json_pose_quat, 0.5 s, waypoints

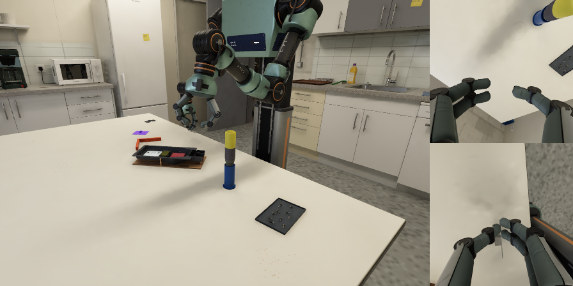R 204 -347 819, -9 1 -100, -99 14 9, 0, tips 0 -9 146, 12 5 147, -12 5 147. L 567 237 1027, 26 2 -97, -65 74 -16, 32, tips 0 26 130, 12 -24 131, -12 -24 131. Base. Camera 941 791 1221, -59 -73 -35, -78 63 0
{"right": {"position": [0.204, -0.347, 0.819], "rotation": [0.030, 0.654, -0.755, -0.033], "gripper": 0.000, "thumb": [0.000, -0.009, 0.146], "index": [0.012, 0.005, 0.147], "middle": [-0.012, 0.005, 0.147]}, "left": {"position": [0.567, 0.237, 1.027], "rotation": [0.126, -0.355, 0.925, -0.036], "gripper": 0.032, "thumb": [0.000, 0.026, 0.130], "index": [0.012, -0.024, 0.131], "middle": [-0.012, -0.024, 0.131]}, "base": [0.000, 0.000, 0.000]}

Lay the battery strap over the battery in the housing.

{"right": {"position": [0.235, -0.323, 0.859], "rotation": [0.018, 0.525, -0.849, -0.055], "thumb": [0.000, -0.001, 0.142], "index": [0.012, -0.001, 0.144], "middle": [-0.012, -0.001, 0.145]}, "left": {"rotation": [0.125, -0.356, 0.925, -0.036], "gripper": 0.033, "middle": [-0.012, -0.024, 0.130]}}
